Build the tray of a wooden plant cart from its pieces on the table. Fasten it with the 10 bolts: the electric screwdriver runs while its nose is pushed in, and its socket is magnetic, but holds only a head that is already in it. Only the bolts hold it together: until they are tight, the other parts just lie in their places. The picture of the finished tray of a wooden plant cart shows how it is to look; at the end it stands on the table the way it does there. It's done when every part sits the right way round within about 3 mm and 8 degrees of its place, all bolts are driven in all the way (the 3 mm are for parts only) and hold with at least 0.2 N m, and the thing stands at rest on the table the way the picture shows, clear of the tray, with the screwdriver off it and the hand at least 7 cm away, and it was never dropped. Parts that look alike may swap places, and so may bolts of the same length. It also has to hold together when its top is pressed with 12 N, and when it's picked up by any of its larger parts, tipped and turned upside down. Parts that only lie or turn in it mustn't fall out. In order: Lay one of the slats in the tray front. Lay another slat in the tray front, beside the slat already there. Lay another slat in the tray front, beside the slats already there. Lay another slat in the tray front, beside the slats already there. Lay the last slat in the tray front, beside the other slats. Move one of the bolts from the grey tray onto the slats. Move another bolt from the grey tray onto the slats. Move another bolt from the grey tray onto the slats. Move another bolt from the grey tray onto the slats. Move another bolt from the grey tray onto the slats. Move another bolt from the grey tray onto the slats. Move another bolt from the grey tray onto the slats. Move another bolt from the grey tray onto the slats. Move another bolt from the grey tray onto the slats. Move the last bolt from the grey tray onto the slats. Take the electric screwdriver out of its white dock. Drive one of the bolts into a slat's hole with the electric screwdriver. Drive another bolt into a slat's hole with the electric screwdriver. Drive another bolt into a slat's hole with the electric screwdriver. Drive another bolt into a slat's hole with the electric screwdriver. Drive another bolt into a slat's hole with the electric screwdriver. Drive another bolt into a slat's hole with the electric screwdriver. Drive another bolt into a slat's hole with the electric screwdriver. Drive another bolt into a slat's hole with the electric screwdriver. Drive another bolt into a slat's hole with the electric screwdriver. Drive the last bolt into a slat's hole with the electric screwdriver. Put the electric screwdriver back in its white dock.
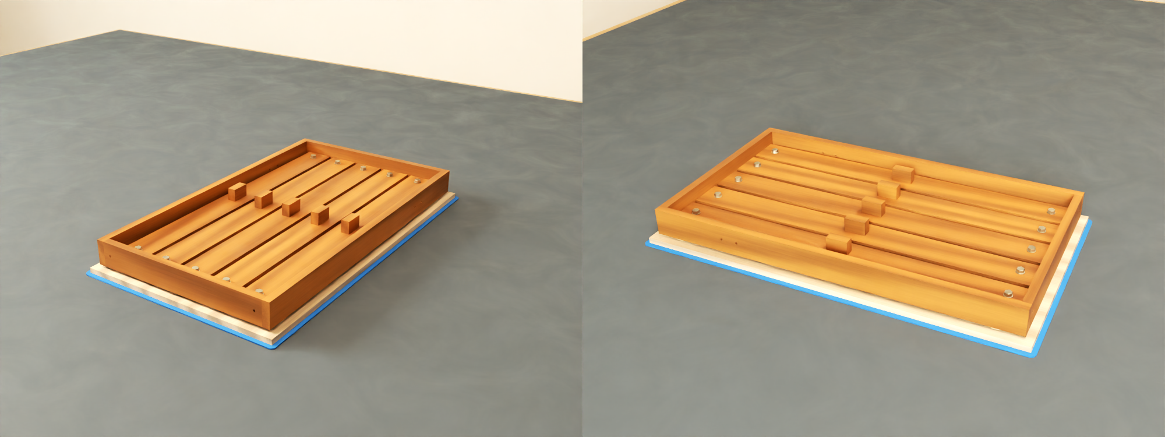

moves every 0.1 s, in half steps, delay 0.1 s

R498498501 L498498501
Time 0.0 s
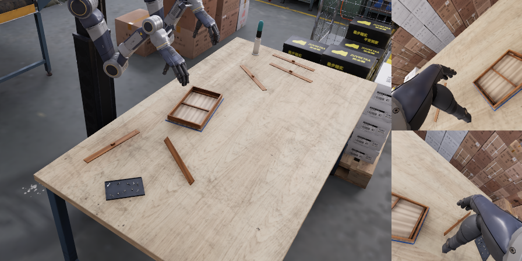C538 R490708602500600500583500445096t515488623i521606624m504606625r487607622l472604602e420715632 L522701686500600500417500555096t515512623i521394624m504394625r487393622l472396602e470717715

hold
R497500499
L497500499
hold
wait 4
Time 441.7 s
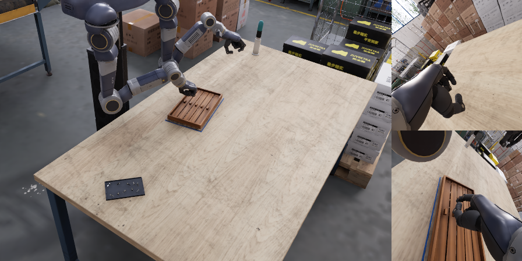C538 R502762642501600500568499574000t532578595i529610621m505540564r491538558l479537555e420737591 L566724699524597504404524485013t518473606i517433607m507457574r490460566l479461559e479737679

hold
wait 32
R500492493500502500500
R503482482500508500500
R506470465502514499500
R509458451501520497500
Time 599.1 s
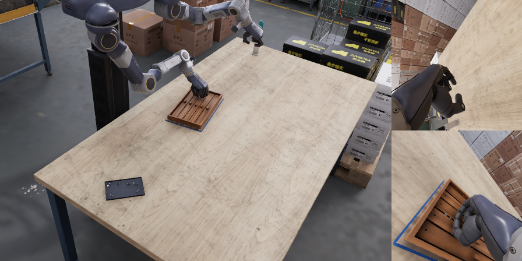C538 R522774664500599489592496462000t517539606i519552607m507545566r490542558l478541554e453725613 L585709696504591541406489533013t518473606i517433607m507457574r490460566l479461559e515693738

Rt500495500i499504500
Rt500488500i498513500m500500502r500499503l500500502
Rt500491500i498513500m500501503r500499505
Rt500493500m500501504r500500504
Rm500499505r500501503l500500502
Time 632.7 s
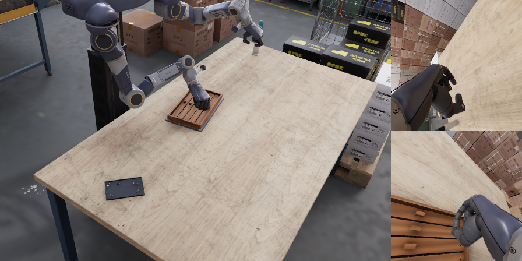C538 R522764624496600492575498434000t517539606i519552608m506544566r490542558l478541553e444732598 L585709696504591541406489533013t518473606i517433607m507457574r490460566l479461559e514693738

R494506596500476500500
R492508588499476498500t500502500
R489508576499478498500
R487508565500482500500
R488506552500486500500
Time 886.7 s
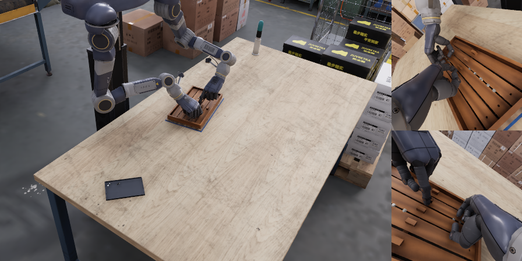C538 R513775624511598516592496461007t518531607i518563607m507543575r490540566l479539560e411736592 L534771653499600500561500579000t533422594i529390621m506459564r490462558l478462555e498719724

L499500498
hold
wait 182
L499498498
hold
hold
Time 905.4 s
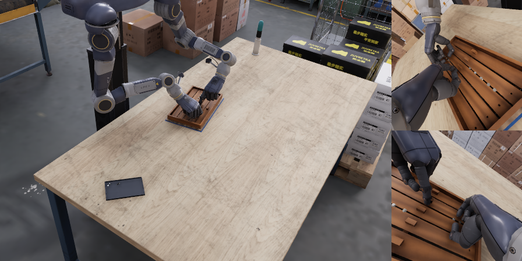C538 R513775624511598516592496461007t518531607i518563607m507543575r490540566l479539560e411736592 L534771653500600500561500579000t533422594i529390621m506459564r490462558l478462555e499719724

L500500500
hold
hold
L497498499
hold
hold
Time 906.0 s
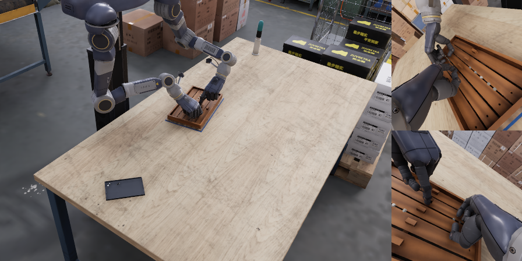C538 R513775624511598516592496461007t518531607i518563607m507543575r490540566l479539560e411736592 L534771653500600500561500579000t533422594i529390621m506459564r490462558l478462555e499719724

hold
hold
hold
hold
hold
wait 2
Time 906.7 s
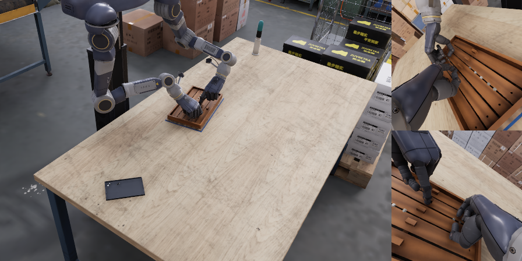C538 R513775624511598516592496461007t518531607i518563607m507543575r490540566l479539560e411736592 L534771653499600500561500579000t533422594i529390621m506459564r490462558l478462555e499719724

hold
hold
hold
hold
hold
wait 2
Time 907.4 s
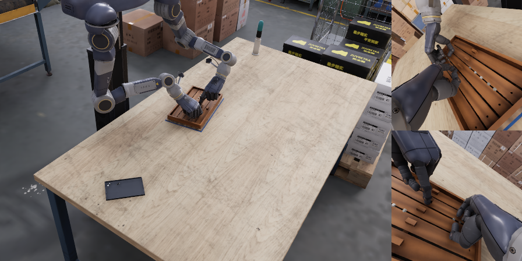C538 R513775624511598516592496461007t518531607i518563607m507543575r490540566l479539560e411736592 L534771653499600500561500579000t533422594i529390621m506459564r490462558l478462555e499719724

hold
hold
hold
hold
hold
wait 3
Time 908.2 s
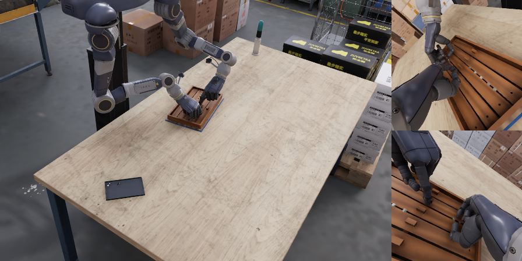C538 R513775624511598516592496461007t518531607i518563607m507543575r490540566l479539560e411736592 L534771653499600500561500579000t533422594i529390621m506459564r490462558l478462555e499719724

hold
hold
hold
hold
hold
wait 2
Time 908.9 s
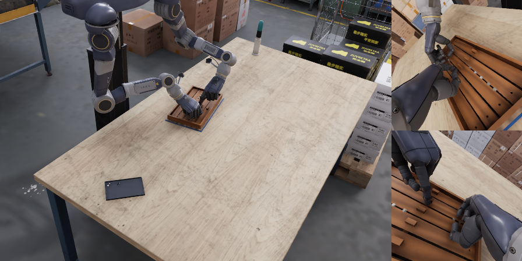C538 R513775624511598516592496461007t518531607i518563607m507543575r490540566l479539560e411736592 L534771653499600500561500579000t533422594i529390621m506459564r490462558l478462555e499719724

hold
hold
hold
hold
hold
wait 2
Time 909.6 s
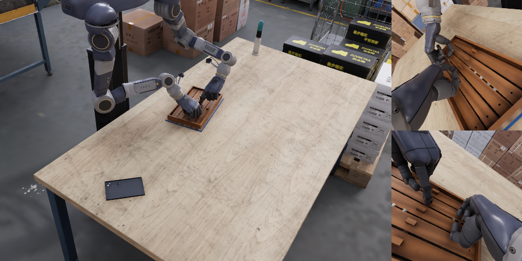C538 R513775624511598516592496461007t518531607i518563607m507543575r490540566l479539560e411736592 L534771653499600500561500579000t533422594i529390621m506459564r490462558l478462555e499719724

hold
hold
hold
hold
hold
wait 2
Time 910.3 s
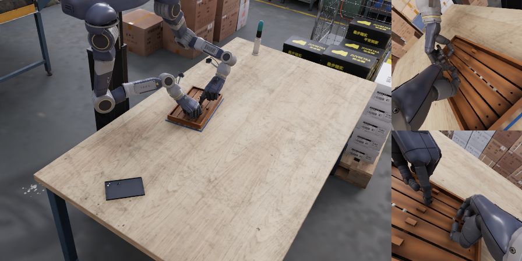C538 R513775624511598516592496461007t518531607i518563607m507543575r490540566l479539560e411736592 L534771653499600500561500579000t533422594i529390621m506459564r490462558l478462555e499719724

hold
hold
hold
hold
hold
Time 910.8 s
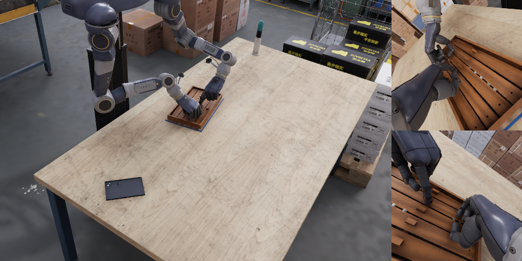C538 R513775624511598516592496461007t518531607i518563607m507543575r490540566l479539560e411736592 L534771653499600500561500579000t533422594i529390621m506459564r490462558l478462555e499719724

hold
hold
hold
hold
hold
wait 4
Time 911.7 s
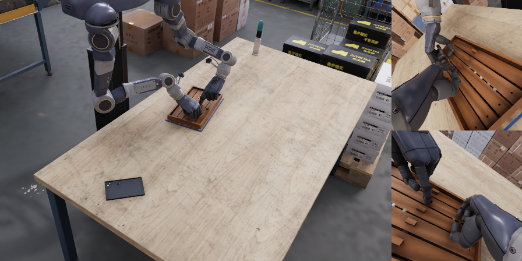C538 R513775624511598516592496461007t518531607i518563607m507543575r490540566l479539560e411736592 L534771653500600500561500579000t533422594i529390621m506459564r490462558l478462555e499719724

hold
hold
hold
hold
hold
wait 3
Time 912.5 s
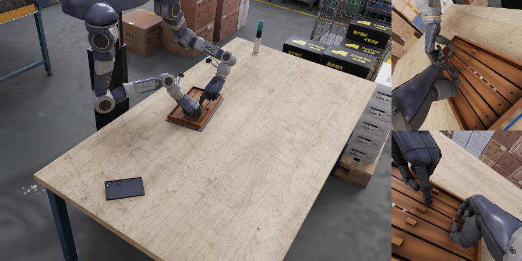C538 R513775624511598516592496461007t518531607i518563607m507543575r490540566l479539560e411736592 L534771653499600500561500579000t533422594i529390621m506459564r490462558l478462555e499719724

hold
hold
hold
hold
hold
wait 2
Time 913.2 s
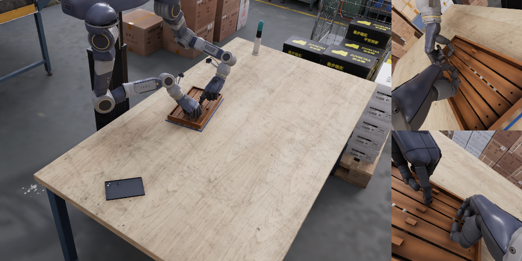C538 R513775624511598516592496461007t518531607i518563607m507543575r490540566l479539560e411736592 L534771653499600500561500579000t533422594i529390621m506459564r490462558l478462555e499719724

hold
hold
hold
hold
hold
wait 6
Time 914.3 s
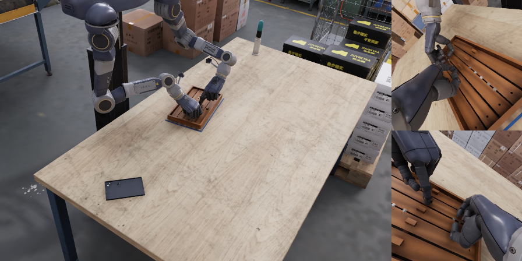C538 R513775624511598516592496461007t518531607i518563607m507543575r490540566l479539560e411736592 L534771653499600500561500579000t533422594i529390621m506459564r490462558l478462555e499719724

hold
hold
hold
hold
hold
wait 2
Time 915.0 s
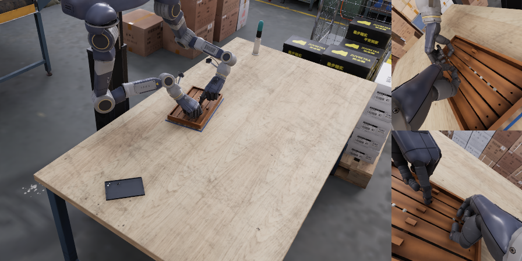C538 R513775624511598516592496461007t518531607i518563607m507543575r490540566l479539560e411736592 L534771653499600500561500579000t533422594i529390621m506459564r490462558l478462555e499719724

hold
hold
hold
hold
hold
hold
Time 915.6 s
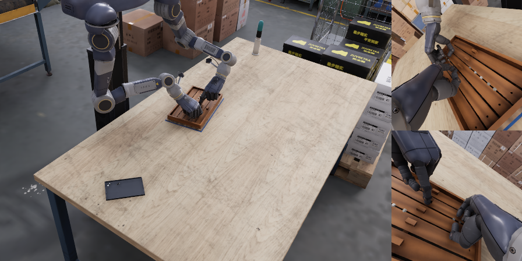C538 R513775624511598516592496461007t518531607i518563607m507543575r490540566l479539560e411736592 L534771653499600500561500579000t533422594i529390621m506459564r490462558l478462555e499719724

hold
hold
hold
hold
hold
hold
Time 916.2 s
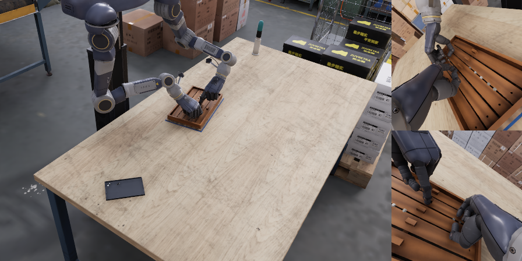C538 R513775624511598516592496461007t518531607i518563607m507543575r490540566l479539560e411736592 L534771653499600500561500579000t533422594i529390621m506459564r490462558l478462555e499719724

hold
hold
hold
hold
hold
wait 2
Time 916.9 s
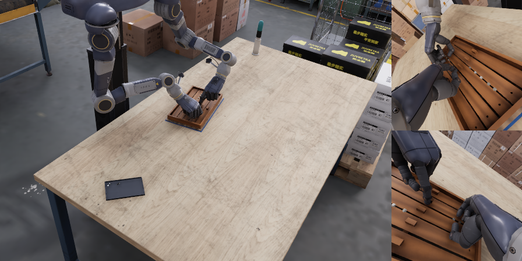C538 R513775624511598516592496461007t518531607i518563607m507543575r490540566l479539560e411736592 L534771653499600500561500579000t533422594i529390621m506459564r490462558l478462555e499719724

hold
hold
hold
hold
hold
hold
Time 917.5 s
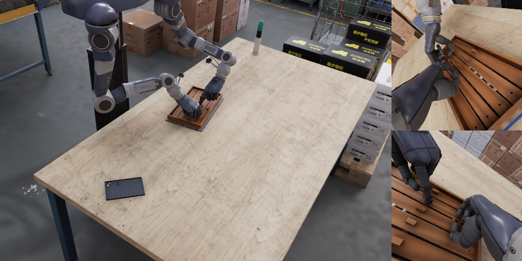C538 R513775624511598516592496461007t518531607i518563607m507543575r490540566l479539560e411736592 L534771653500600500561500579000t533422594i529390621m506459564r490462558l478462555e499719724

hold
hold
hold
hold
hold
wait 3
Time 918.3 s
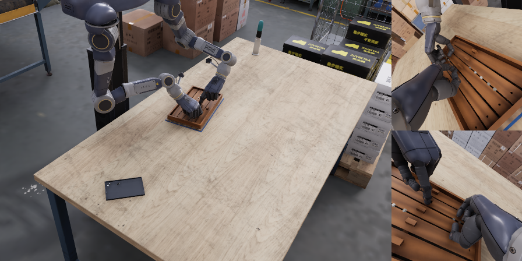C538 R513775624511598516592496461007t518531607i518563607m507543575r490540566l479539560e411736592 L534771653499600500561500579000t533422594i529390621m506459564r490462558l478462555e499719724

hold
hold
hold
hold
hold
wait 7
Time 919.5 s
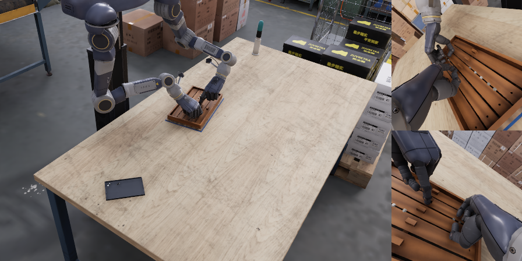C538 R513775624511598516592496461007t518531607i518563607m507543575r490540566l479539560e411736592 L534771653499600500561500579000t533422594i529390621m506459564r490462558l478462555e499719724

hold
hold
hold
hold
hold
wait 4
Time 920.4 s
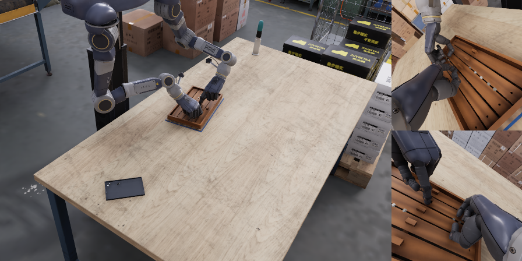C538 R513775624511598516592496461007t518531607i518563607m507543575r490540566l479539560e411736592 L534771653499600500561500579000t533422594i529390621m506459564r490462558l478462555e499719724

hold
hold
hold
hold
hold
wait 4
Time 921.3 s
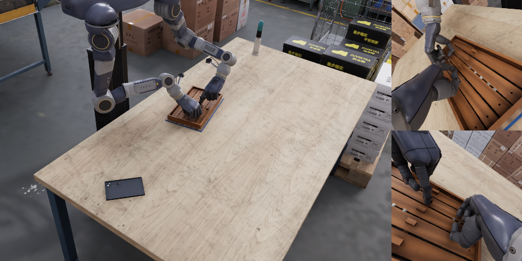C538 R513775624511598516592496461007t518531607i518563607m507543575r490540566l479539560e411736592 L534771653499600500561500579000t533422594i529390621m506459564r490462558l478462555e499719724

hold
hold
hold
hold
hold
hold
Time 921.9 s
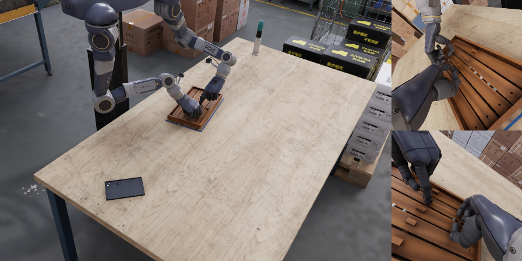C538 R513775624511598516592496461007t518531607i518563607m507543575r490540566l479539560e411736592 L534771653499600500561500579000t533422594i529390621m506459564r490462558l478462555e499719724

hold
hold
hold
hold
hold
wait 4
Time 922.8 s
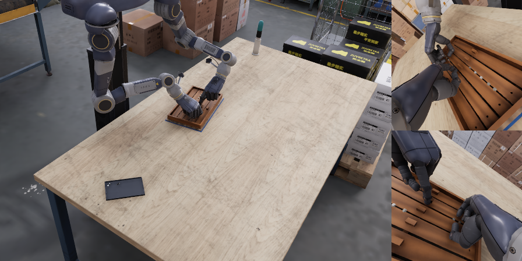C538 R513775624511598516592496461007t518531607i518563607m507543575r490540566l479539560e411736592 L534771653499600500561500579000t533422594i529390621m506459564r490462558l478462555e499719724

hold
hold
hold
hold
hold
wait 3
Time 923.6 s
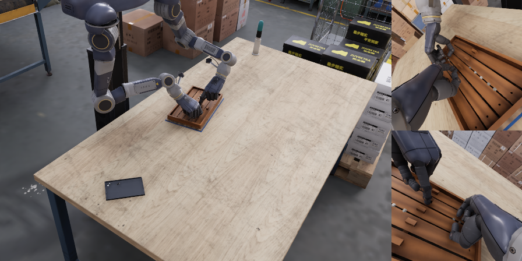C538 R513775624511598516592496461007t518531607i518563607m507543575r490540566l479539560e411736592 L534771653499600500561500579000t533422594i529390621m506459564r490462558l478462555e499719724

hold
hold
hold
hold
hold
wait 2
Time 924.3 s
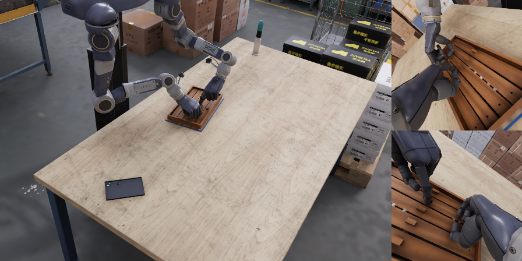C538 R513775624511598516592496461007t518531607i518563607m507543575r490540566l479539560e411736592 L534771653500600500561500579000t533422594i529390621m506459564r490462558l478462555e499719724

hold
hold
hold
hold
hold
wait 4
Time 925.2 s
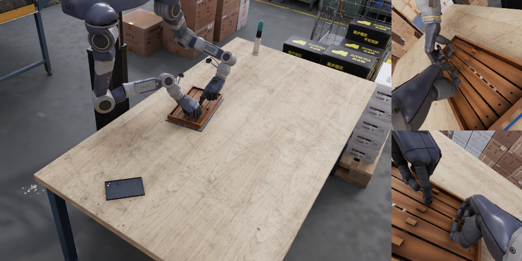C538 R513775624511598516592496461007t518531607i518563607m507543575r490540566l479539560e411736592 L534771653499600500561500579000t533422594i529390621m506459564r490462558l478462555e499719724

hold
hold
hold
hold
hold
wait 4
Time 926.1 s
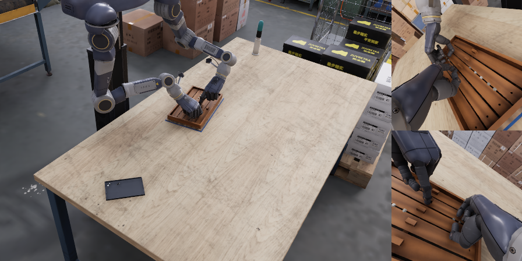C538 R513775624511598516592496461007t518531607i518563607m507543575r490540566l479539560e411736592 L534771653499600500561500579000t533422594i529390621m506459564r490462558l478462555e499719724

hold
hold
hold
hold
hold
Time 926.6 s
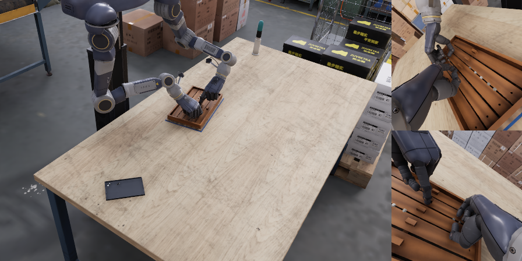C538 R513775624511598516592496461007t518531607i518563607m507543575r490540566l479539560e411736592 L534771653499600500561500579000t533422594i529390621m506459564r490462558l478462555e499719724

hold
hold
hold
hold
hold
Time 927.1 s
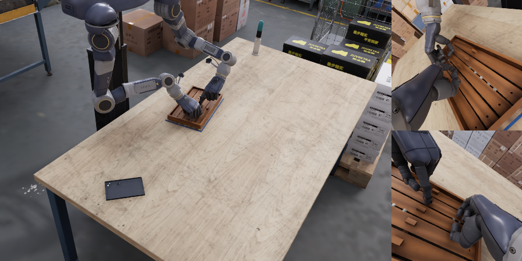C538 R513775624511598516592496461007t518531607i518563607m507543575r490540566l479539560e411736592 L534771653499600500561500579000t533422594i529390621m506459564r490462558l478462555e499719724

hold
hold
hold
hold
hold
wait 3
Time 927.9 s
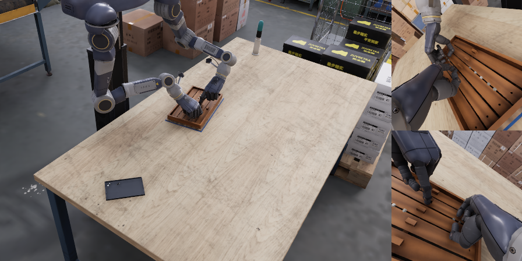C538 R513775624511598516592496461007t518531607i518563607m507543575r490540566l479539560e411736592 L534771653499600500561500579000t533422594i529390621m506459564r490462558l478462555e499719724

hold
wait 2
L497498499
hold
L497496499
hold
